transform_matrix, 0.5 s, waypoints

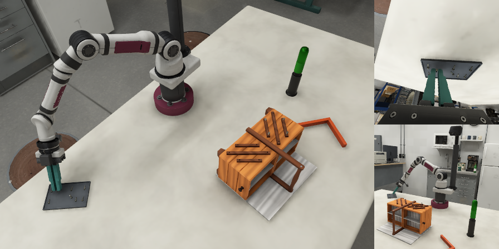R -41 -569 27, 35 -44 -83, 77 64 -1, 6. Camera 645 -603 921, -44 45 -78, 77 64 -6
matrix: -0.530 0.772 0.351 -0.041 0.638 0.635 -0.435 -0.569 -0.559 -0.007 -0.829 0.027; gripper: 0.006

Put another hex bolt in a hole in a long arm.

matrix: -0.260 0.822 0.507 0.133 0.823 0.463 -0.329 -0.539 -0.506 0.332 -0.796 0.106; gripper: 0.003
